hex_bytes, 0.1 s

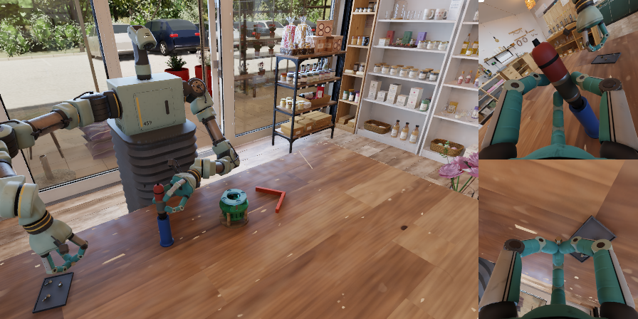R -469 613 571, 18 98 12, -91 21 -37, 0, tips 0 -9 132, 8 5 132, -5 3 131. L -243 534 743, -40 2 -91, -91 0 40, 32, tips 0 30 146, 19 -11 145, -18 -10 144. Base. Camera 1460, 0 46 89, 100 1 0

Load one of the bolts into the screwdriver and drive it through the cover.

7BE70C8248AE7EE746FFF80080080080080080080080080089F8017FC800800800E07800800800800800800800800800800800800
